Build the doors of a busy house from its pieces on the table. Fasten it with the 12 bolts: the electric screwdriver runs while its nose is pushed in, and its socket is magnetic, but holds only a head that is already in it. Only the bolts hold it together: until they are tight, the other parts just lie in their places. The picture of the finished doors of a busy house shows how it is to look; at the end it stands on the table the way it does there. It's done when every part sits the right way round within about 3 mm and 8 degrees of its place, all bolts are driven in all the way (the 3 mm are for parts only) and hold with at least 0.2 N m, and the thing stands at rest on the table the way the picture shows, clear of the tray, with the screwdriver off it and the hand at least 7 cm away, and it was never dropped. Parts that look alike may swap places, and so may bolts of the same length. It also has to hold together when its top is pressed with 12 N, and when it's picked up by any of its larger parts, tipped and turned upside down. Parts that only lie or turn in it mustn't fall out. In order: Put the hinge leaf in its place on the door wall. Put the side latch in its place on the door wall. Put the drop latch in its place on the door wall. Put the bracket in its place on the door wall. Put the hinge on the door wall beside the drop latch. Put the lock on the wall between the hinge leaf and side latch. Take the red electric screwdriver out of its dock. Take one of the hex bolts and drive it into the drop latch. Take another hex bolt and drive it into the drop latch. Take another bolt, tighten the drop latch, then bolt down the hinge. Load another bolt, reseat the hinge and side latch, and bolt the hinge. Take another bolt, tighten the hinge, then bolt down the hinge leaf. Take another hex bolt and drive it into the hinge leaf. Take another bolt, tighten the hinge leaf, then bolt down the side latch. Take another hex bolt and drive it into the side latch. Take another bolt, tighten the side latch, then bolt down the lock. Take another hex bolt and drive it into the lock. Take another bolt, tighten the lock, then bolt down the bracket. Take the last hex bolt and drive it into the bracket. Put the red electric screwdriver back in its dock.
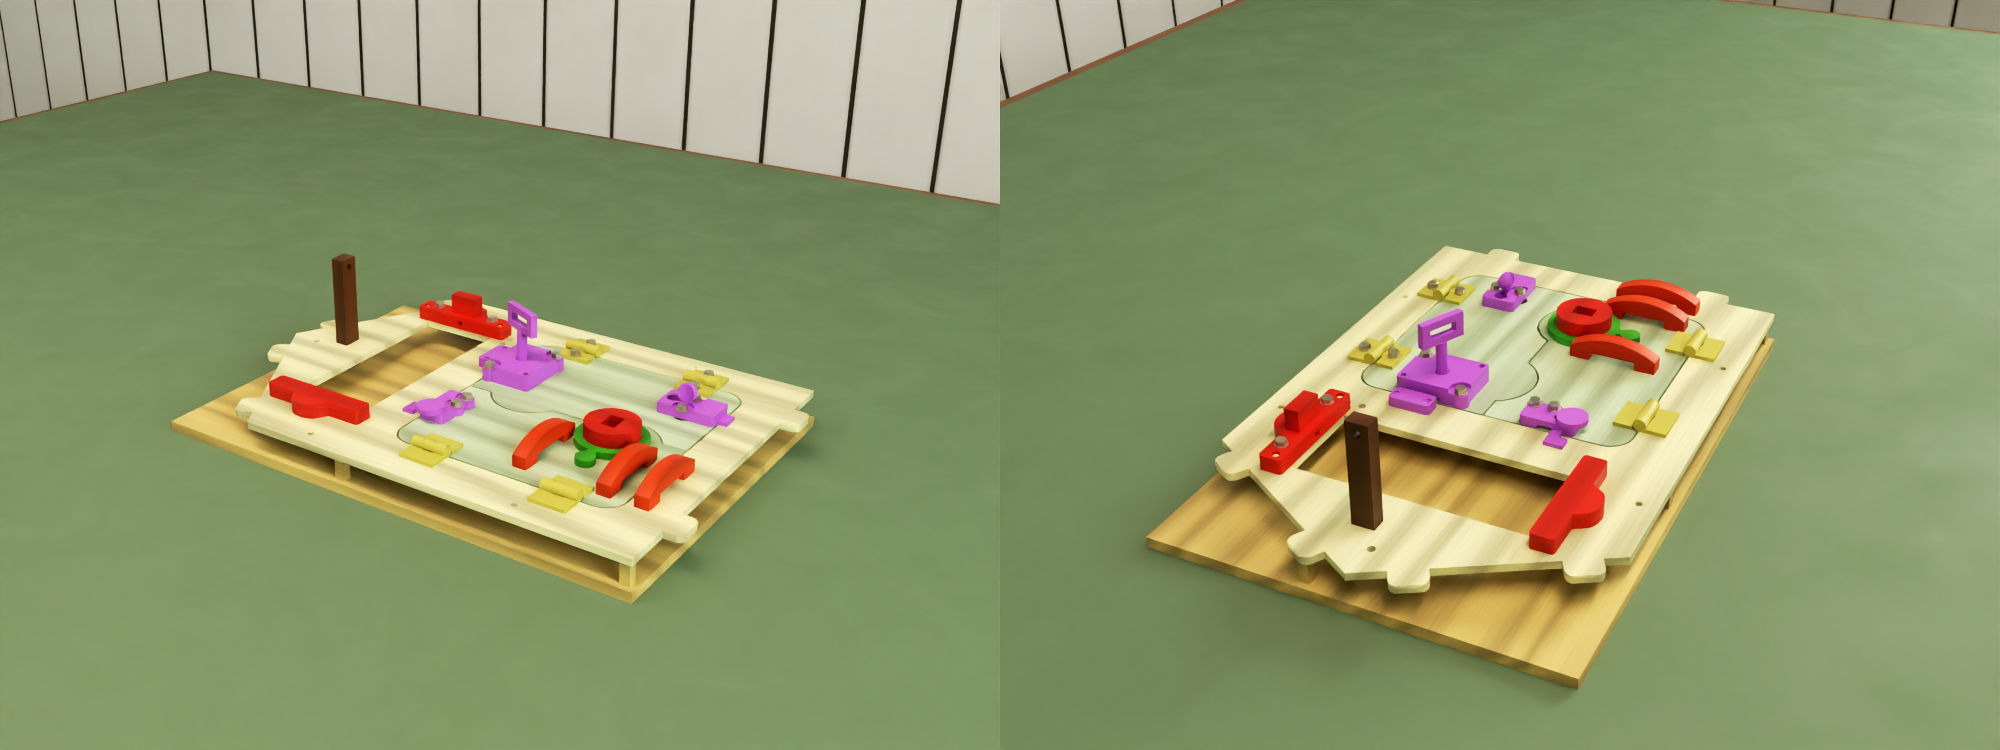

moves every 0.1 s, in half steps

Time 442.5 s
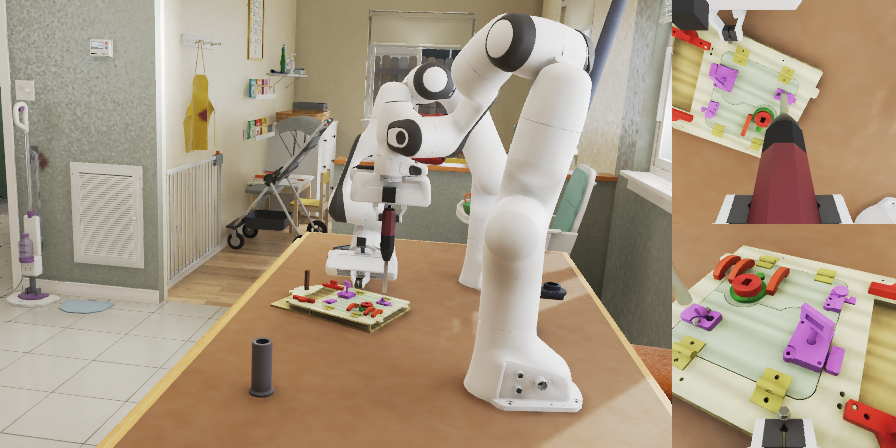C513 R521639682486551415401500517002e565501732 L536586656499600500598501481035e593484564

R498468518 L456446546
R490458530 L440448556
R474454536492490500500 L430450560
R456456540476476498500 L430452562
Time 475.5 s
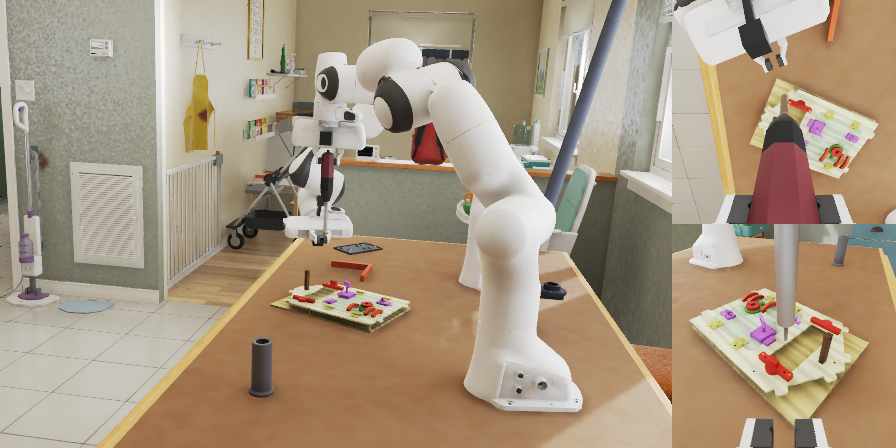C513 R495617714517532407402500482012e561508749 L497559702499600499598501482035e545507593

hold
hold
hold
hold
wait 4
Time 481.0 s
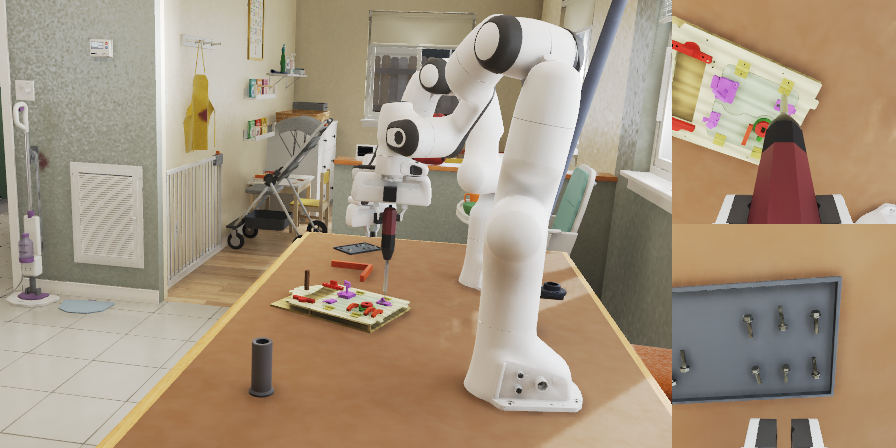C513 R537636814501600498583500556008e587496763 L538588661499600499598501482035e589484567

R502518502
R498510500
hold
hold
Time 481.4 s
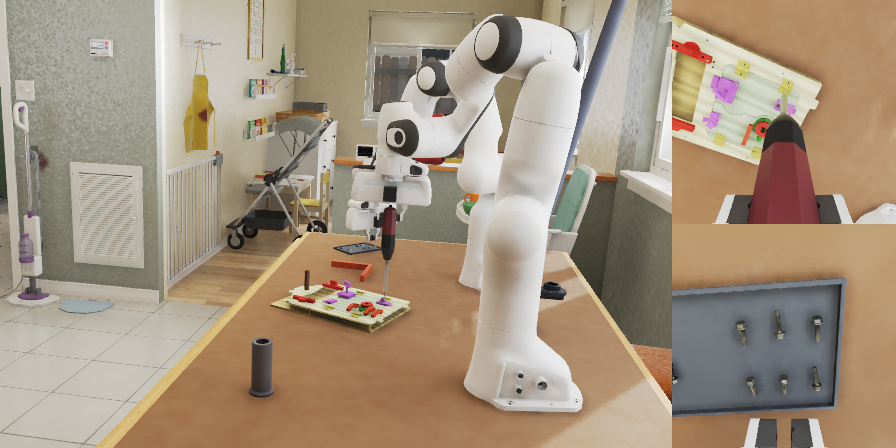C513 R537639814501600499583500555008e585498765 L538588661499600499598501482035e589484567

hold
R500500500
hold
hold
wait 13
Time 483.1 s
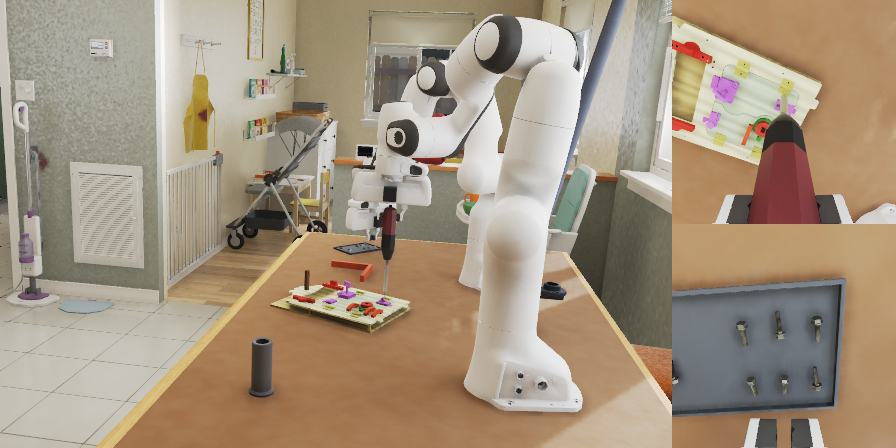C513 R537639814500600499583500555008e585498765 L538588661499600499598501482035e589484567

hold
hold
hold
hold
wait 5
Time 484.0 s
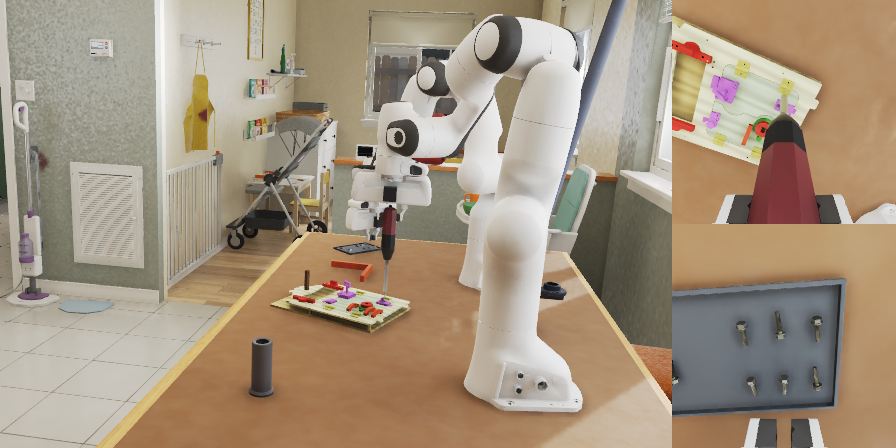C513 R537639814500600499583500555008e585498765 L538588661499600499598501482035e589484567

hold
hold
hold
hold
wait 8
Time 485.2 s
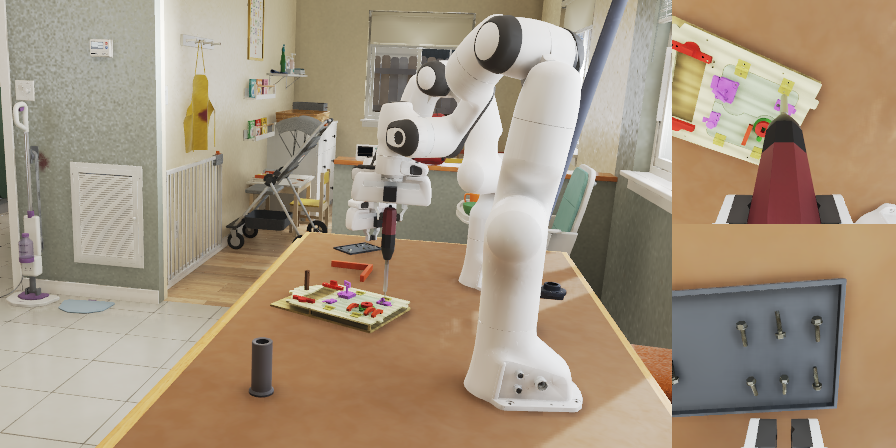C513 R537639814500600499583500555008e585498765 L538588661499600499598501482035e589484567

hold
hold
hold
hold
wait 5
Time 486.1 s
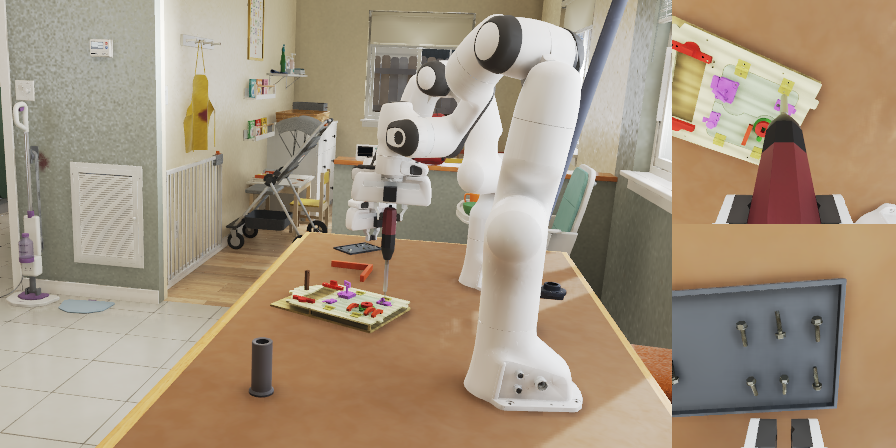C513 R537639814500600499583500555008e585498765 L538588661499600499598501482035e589484567

hold
hold
hold
hold
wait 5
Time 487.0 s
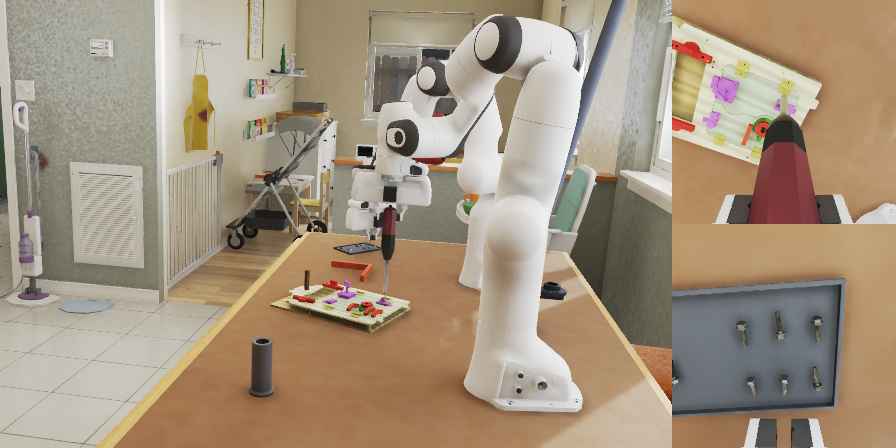C513 R537639814500600499583500555008e585498765 L538588661499600499598501482035e589484567

hold
hold
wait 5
R502504500
R502516500 L500502502
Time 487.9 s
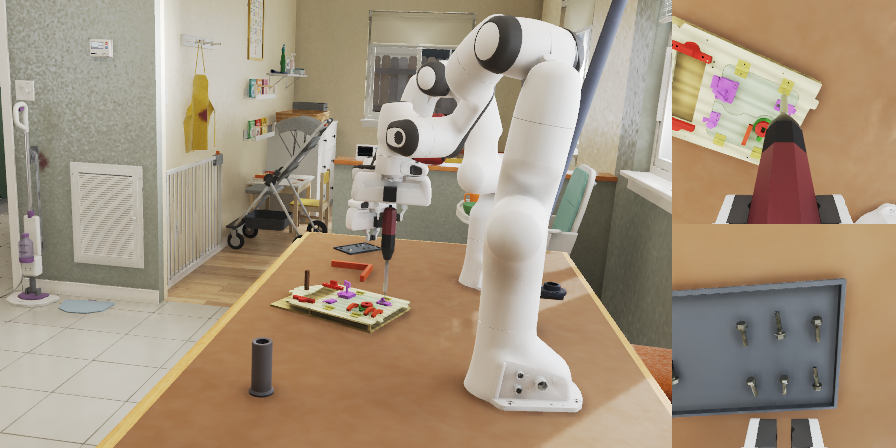C513 R537639814500600499583500555008e585498765 L538588661499600499598501482035e589484567

R504528498498500500500 L500506502
R502530496 L500508502
R502524498 L500506502
R502516500
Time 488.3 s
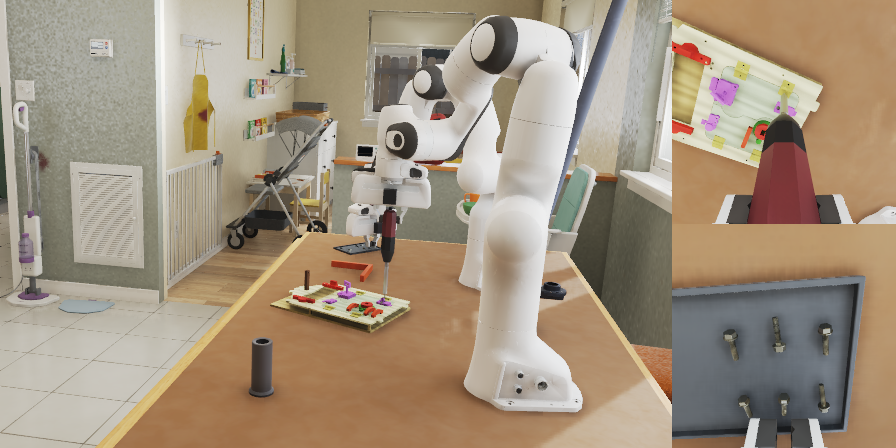C513 R538645814501600498583501555008e583501768 L538590661499600499598501482035e587484568

R502510500
R500506500 L500500500
hold
R502502500 L502500498
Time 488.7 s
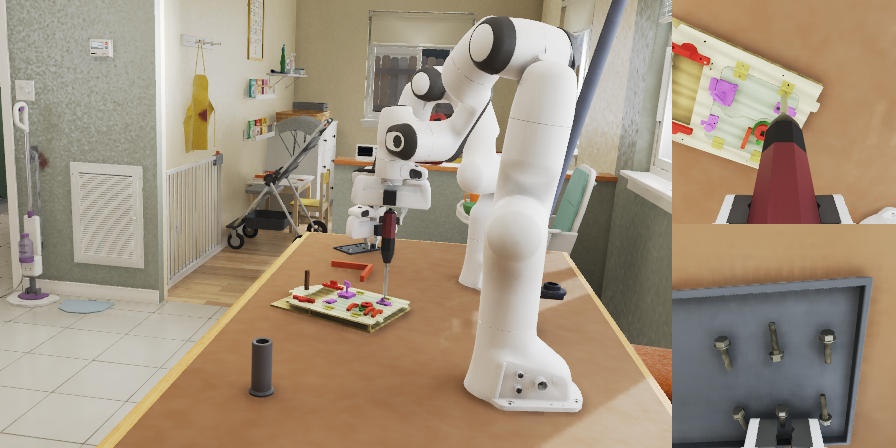C513 R538646814500600498583501555008e582502769 L538590661499600499598501482035e587484568

R502502500 L502500500
R500502500 L502500500
L500500500
R498500498 L500502498
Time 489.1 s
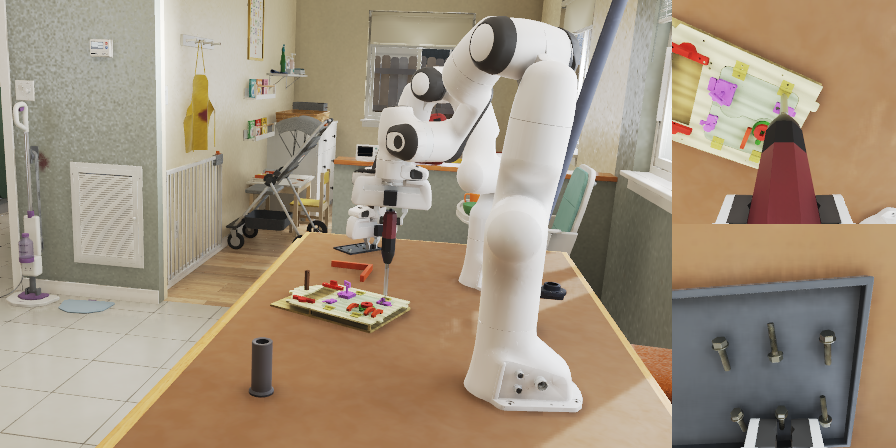C513 R538647814500600498583501555008e582502769 L538590661499600499598501482035e587484568

L500504500
L500504500
R500502500
R500502502
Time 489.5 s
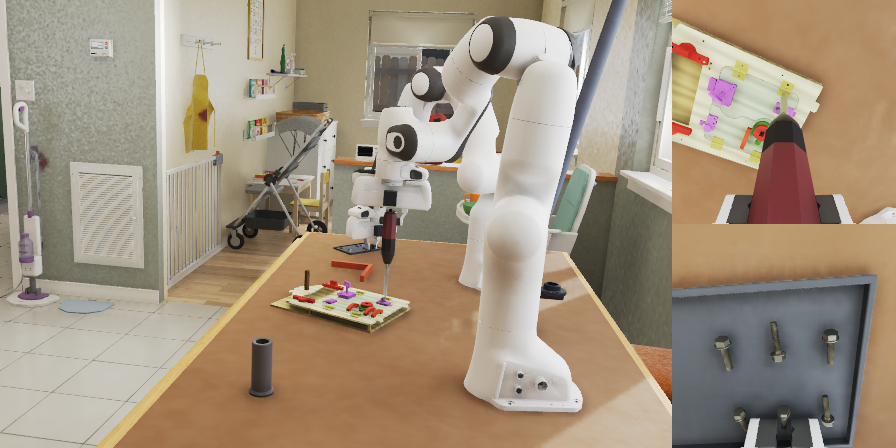C513 R538647813500600498583501555008e582502769 L538591661499600499598501482035e587484568

L500504498
L502504500
R500502500
L502502500
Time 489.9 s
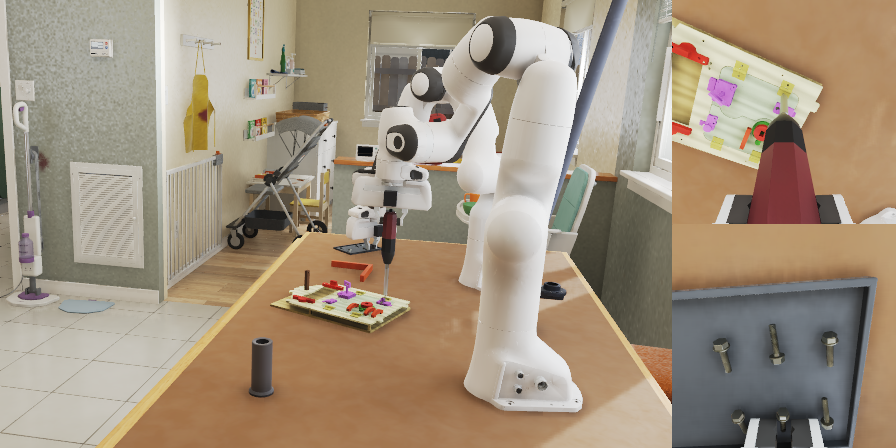C513 R538647814500600498583501555008e582503769 L538591661499600499598501482035e587484568

R500502500500500500492 L500502500
hold
L498502502
hold
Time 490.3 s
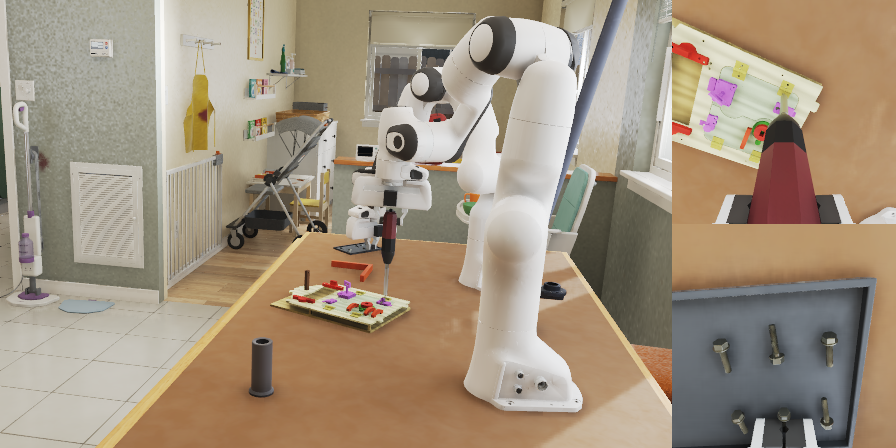C513 R538647814500600498583501555002e582503769 L538590661499600499598501482035e586484568

L500502500
hold
hold
hold
hold
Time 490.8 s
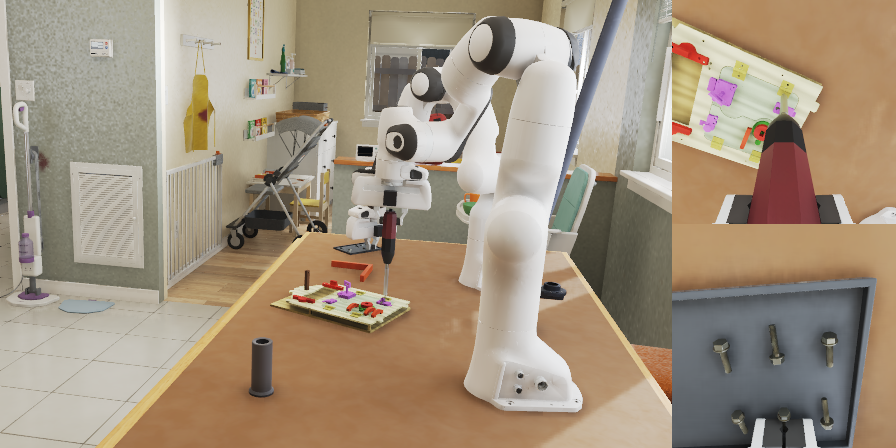C513 R538647814500600498583501555002e582503769 L538590661499600499598501482035e586484568

hold
hold
hold
hold
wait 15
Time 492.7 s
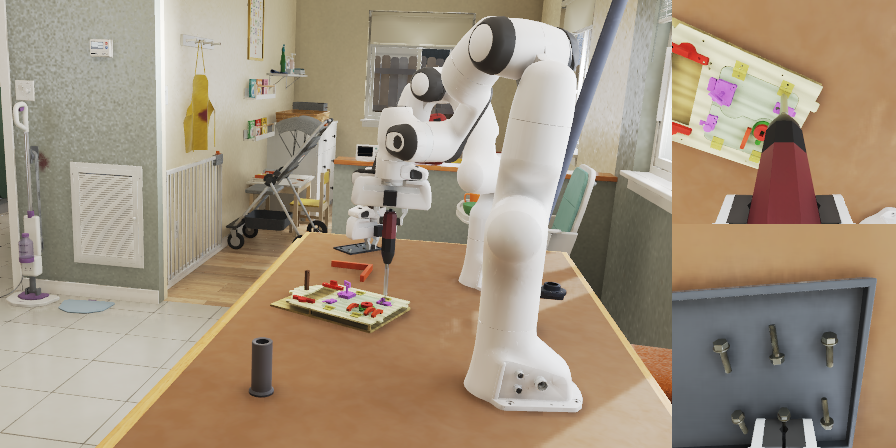C513 R538647814500600498583501555002e582503769 L538591661499600499598501482035e586484568

hold
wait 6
L498498500
L498496498
L498494500
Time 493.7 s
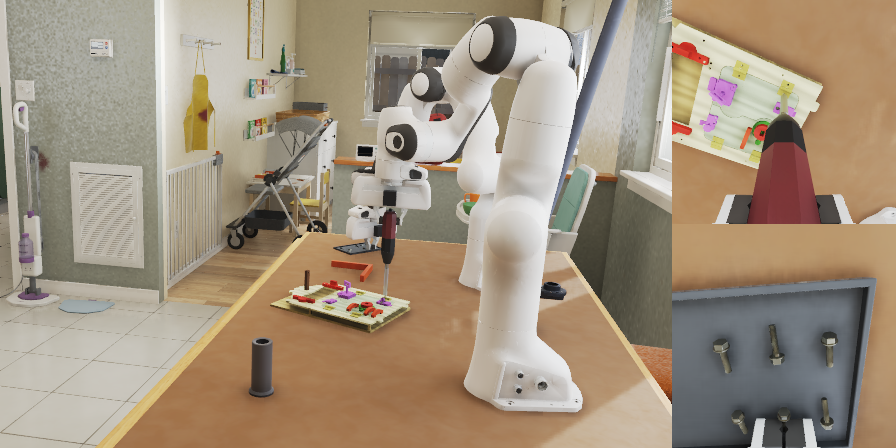C513 R538647814500600498583501555002e582503769 L538590661500600499598500482035e587484568

L500492502
L500488502
L500486500
L500486500
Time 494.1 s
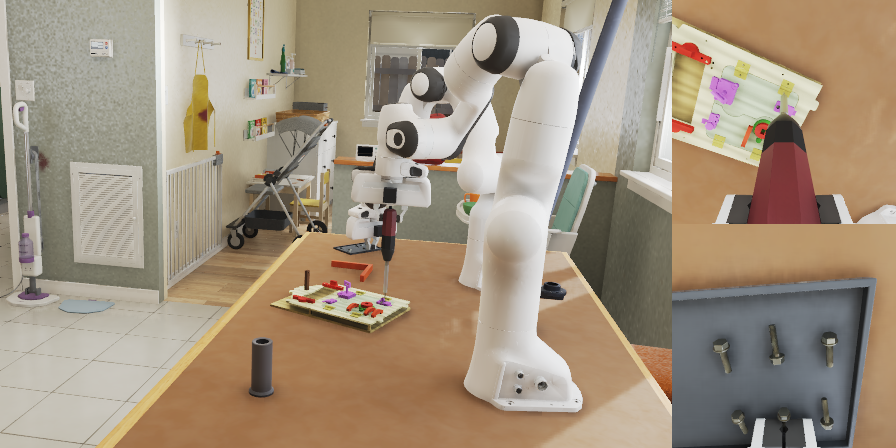C513 R538647814500600498583501555002e582503769 L538588661499600499598501482035e588484567

L502486500
hold
hold
hold
hold
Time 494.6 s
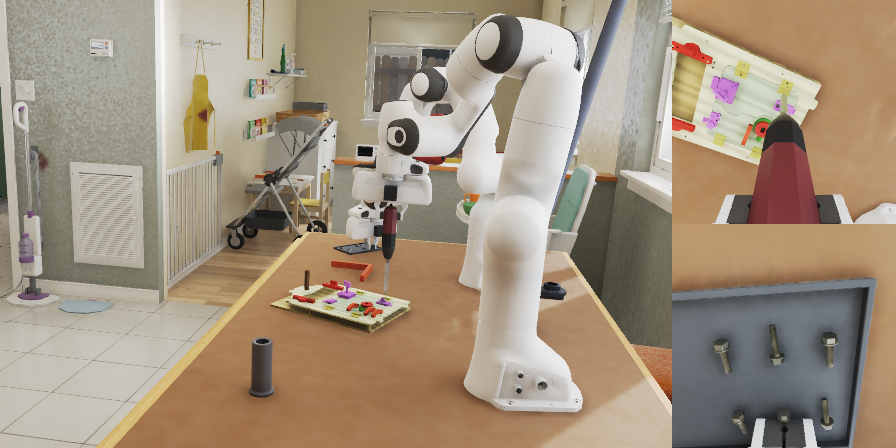C513 R538647814500600498583501555002e582503769 L538587661499600499598501482035e589484567

hold
hold
hold
hold
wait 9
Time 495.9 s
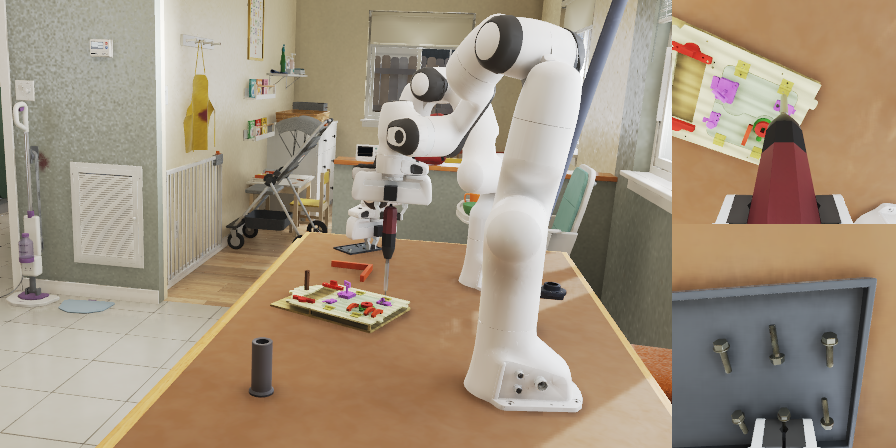C513 R538647814500600498583501555002e582503769 L538587661499600499598501482035e589484567

hold
hold
hold
hold
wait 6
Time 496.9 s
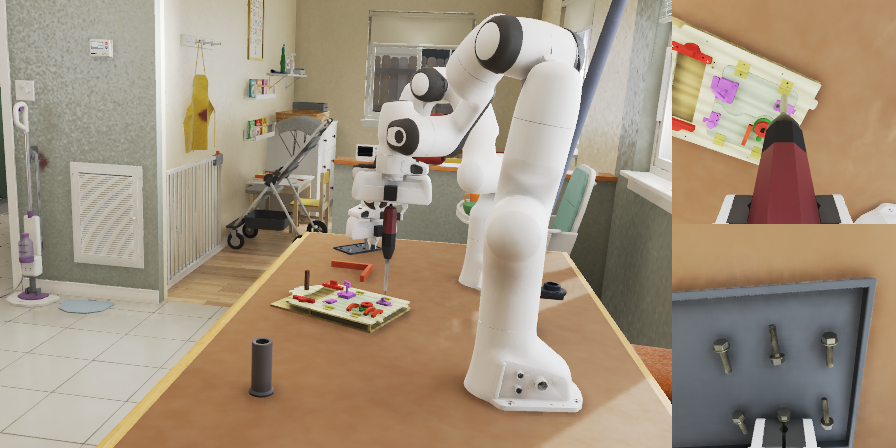C513 R538647814500600498583501555002e582503769 L538587661499600499598501482035e589484567

hold
hold
hold
hold
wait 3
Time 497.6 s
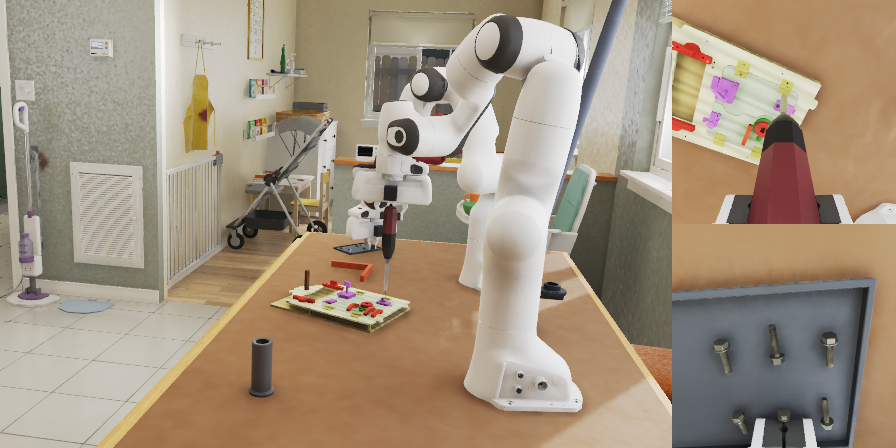C513 R538647814500600498583501555002e582503769 L538587661499600499598501482035e589484567

hold
hold
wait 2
L500504502
L500510502
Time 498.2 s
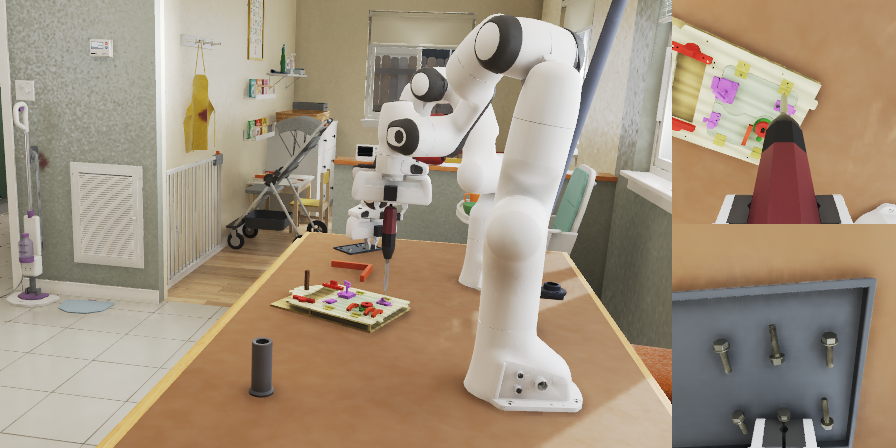C513 R538647814500600498583501555002e582503769 L538588661499600499598501482035e589484567

L500510500
L498506500
hold
L500500500
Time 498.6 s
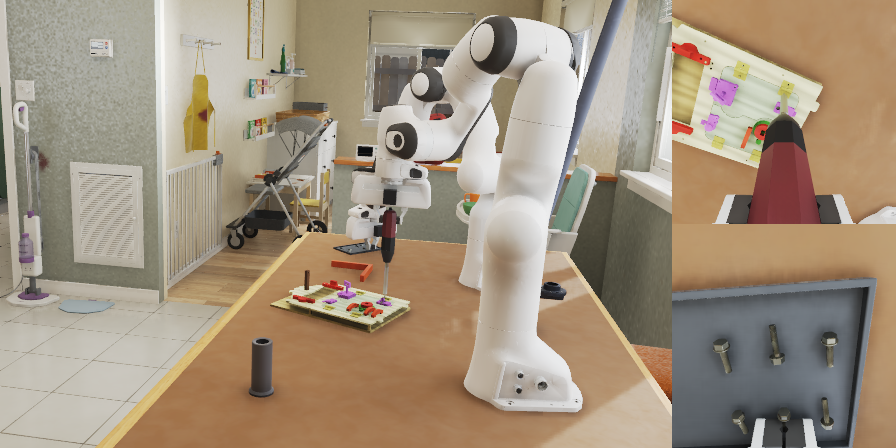C513 R538647814500600498583501555002e582503769 L538590661499600499598501482035e587484568

L502500502
hold
L500500500
L498500500
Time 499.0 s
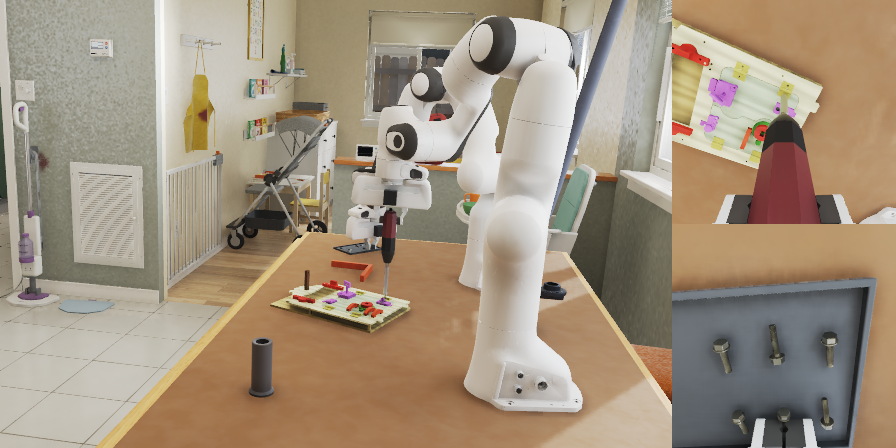C513 R538647814500600498583501555002e582503769 L538590661499600499598501482035e587484568

L498502500
L500502500
L502502500
L502502500
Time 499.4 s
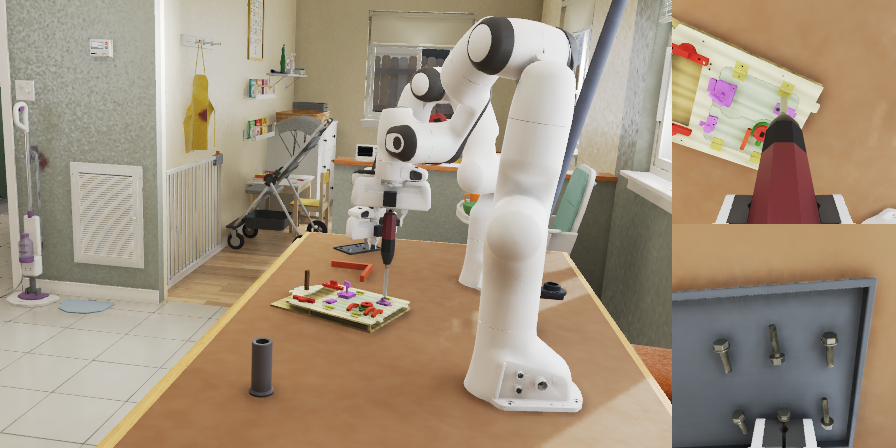C513 R538647814500600498583501555002e582503769 L538591661499600499598501482035e586484568

hold
hold
L500498498
hold
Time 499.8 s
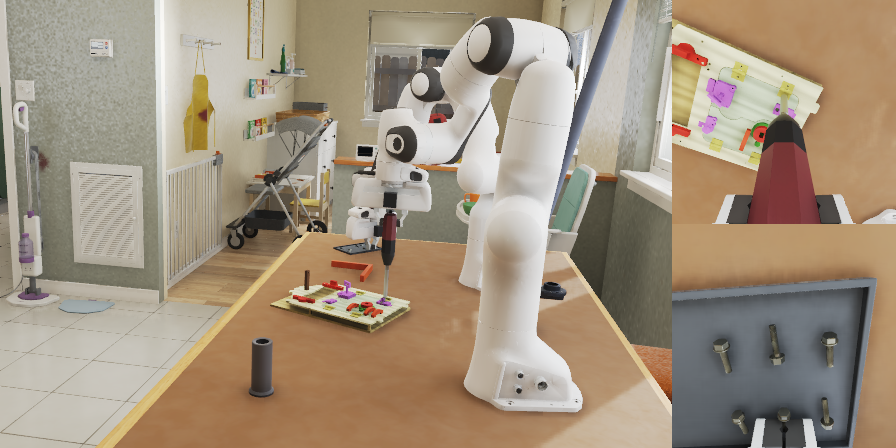C513 R538647814500600498583501555002e582503769 L538592661499600499598501482035e586484568

hold
L500498502
hold
L500496502
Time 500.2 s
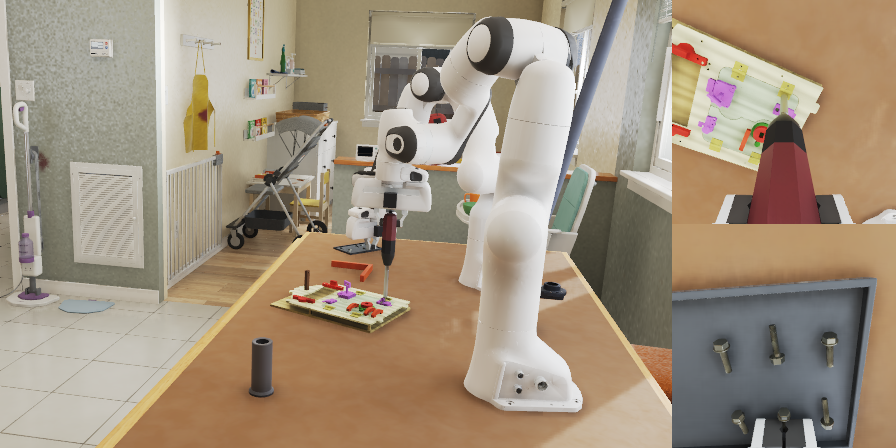C513 R538647814500600498583501555002e582503769 L538592661499600499598501482035e586484568

hold
hold
hold
L498496500
hold
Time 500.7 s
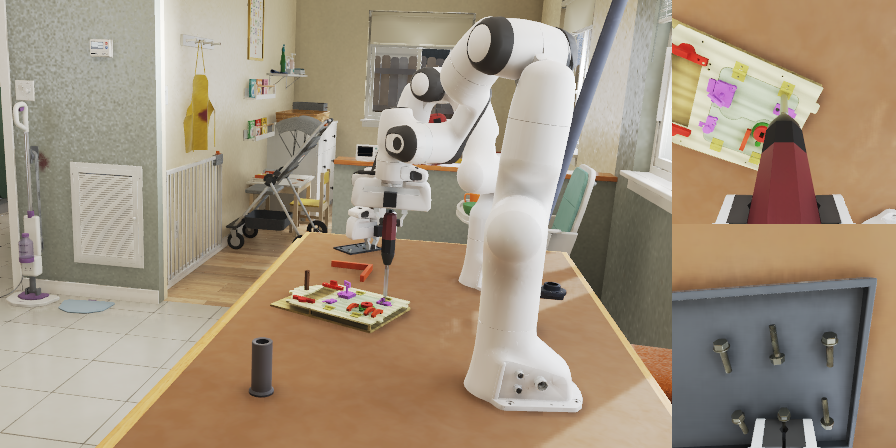C513 R538647814500600498583501555002e582503769 L538591661499600499598501482035e586484568

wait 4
R500500500
R502492498 L500500500
R500480498 L500502500
R496466496 L502502500
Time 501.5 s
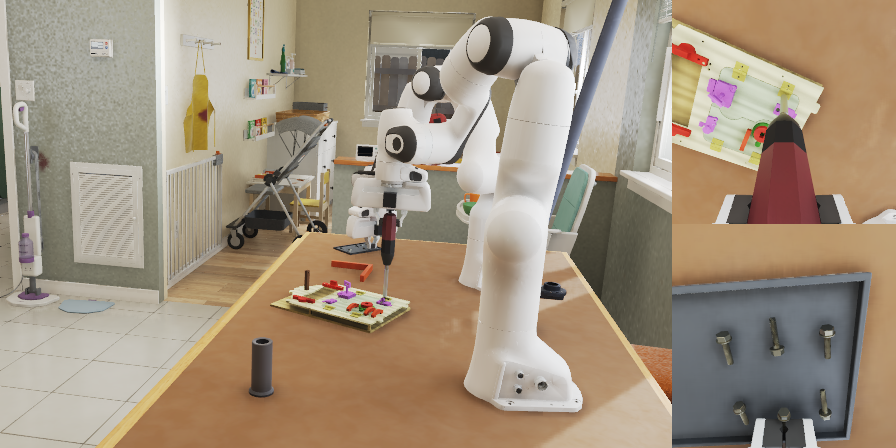C513 R538645813500600498583501555002e583501768 L538592661499600499598501482035e585484568

R492462488498506498500 L502502500
R490464472494518500500 L502502498
R488472454490534500500
R486476446486548498500 L500502498
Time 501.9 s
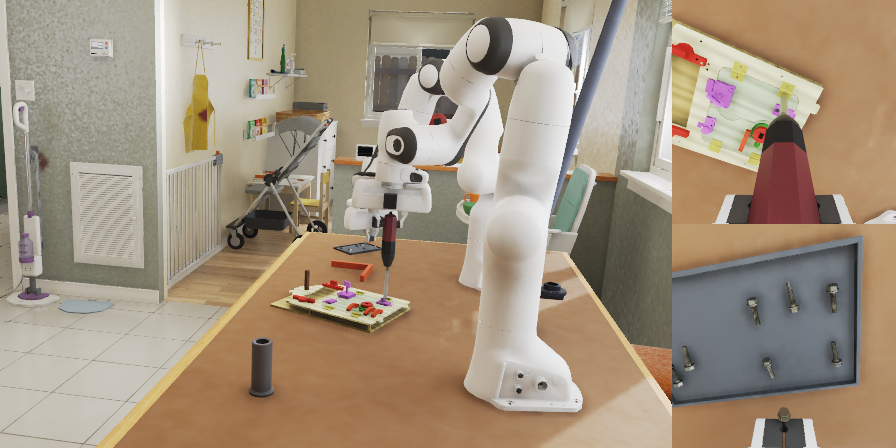C513 R536638809500600495589502546002e586496762 L538592661499600499598501482035e585484568

R484480444484556496500 L500504498
R484482438482560496500 L502506498
R482482432482560494500
R480480430482560492500
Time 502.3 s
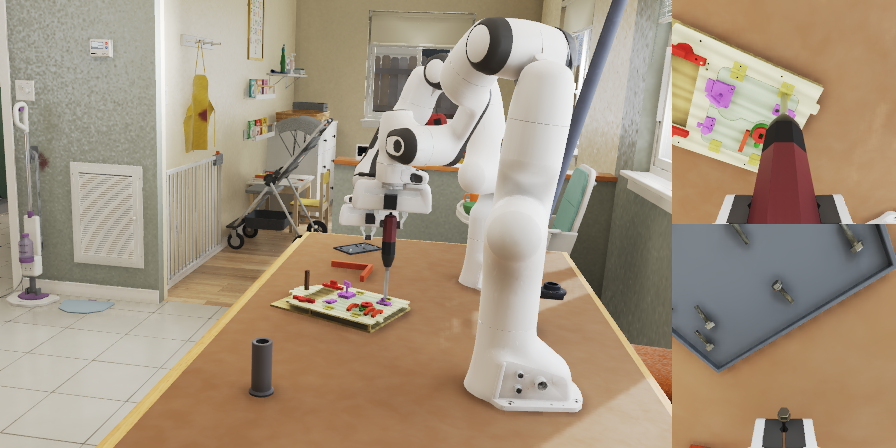C513 R532633794497598482600502498002e588493756 L538593661499600500598501482035e585484568

R480480426482560490500 L500506498
R478480426482558490500
R478480428480558488500
R480482428480558484500 L502504500
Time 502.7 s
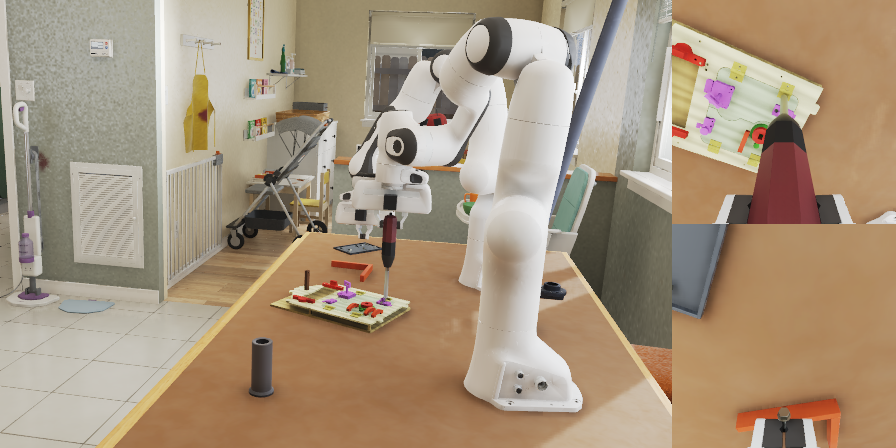C513 R528629779494596471588491454002e590490749 L538593661500600500598500482035e585484568

R482484430480558482500
R484484430480556482500 L500506502
R484486432478556482500
R484488432478554480500 L498506496
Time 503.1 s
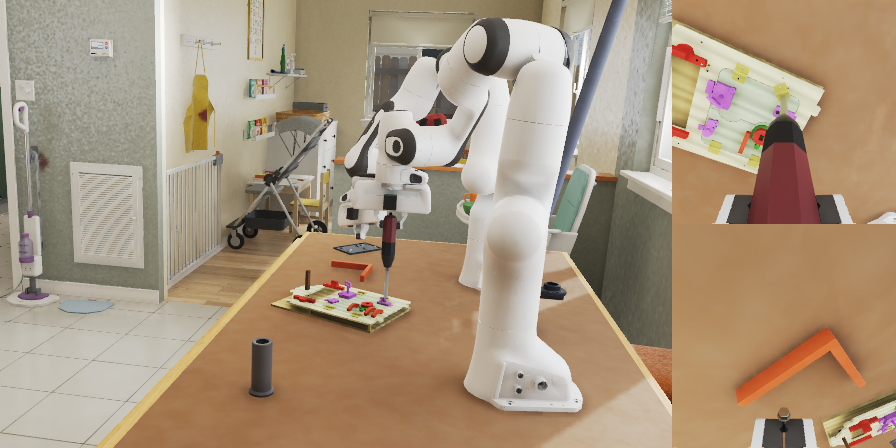C513 R524626764492591460558471423002e591488745 L538593662500600500598500482035e584484569

R486490430478554476500
R486490428478552474500 L500506496
R486492430478552474500 L502506496
R484496428478552472500
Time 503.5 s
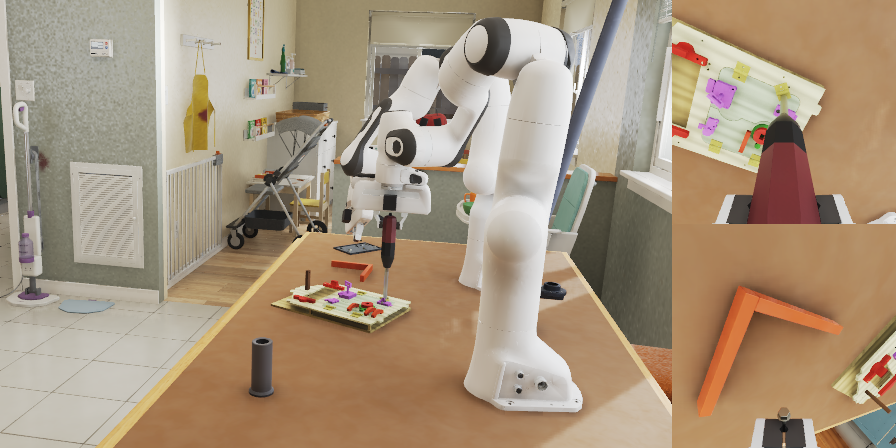C513 R521624748490586449515451414002e591488741 L538593661499600500598501482035e585484568

R484498426478550470500 L502506498
R486498424478550468500 L502506500
R488496426478548468500
R492498426476546466500 L500506500
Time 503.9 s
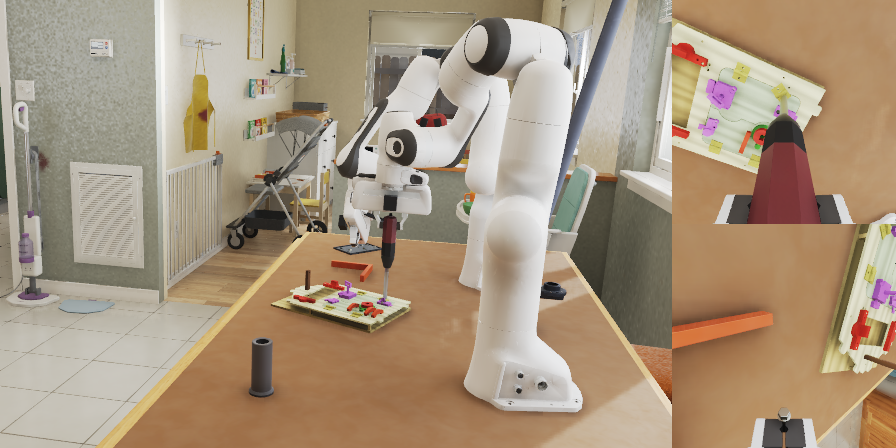C513 R518624732489579440470439426002e589488739 L538593661499600500598501482035e585484569

R498502426476546464500
R502506428476546462500 L498506500
R504510428476544462500 L498506498
R506512428476542460500
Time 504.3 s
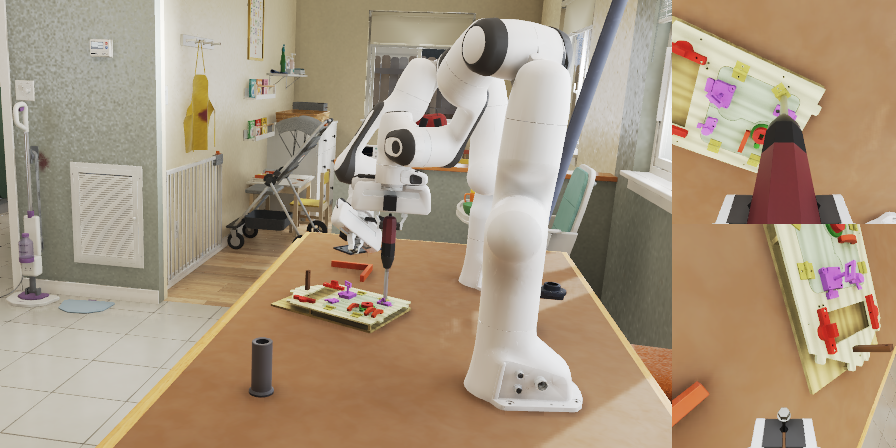C513 R518625716487570430431443455002e586489737 L538594661499600499598501483035e584484569

R506510428476540458500
R508510428476538458500
R506510430476538458500
R506514434476536456500
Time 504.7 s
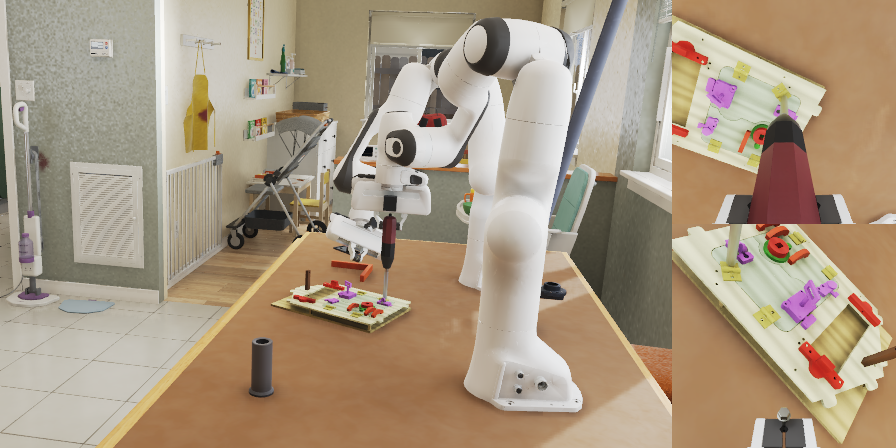C513 R520627700486561422407465489002e581492736 L538594661499600500599501483035e584484569

R506514442476532456500 L502504500
R506514454478528460500 L502502500
R504512462482522468500 L502500500
R504514464488514480500 L500498502
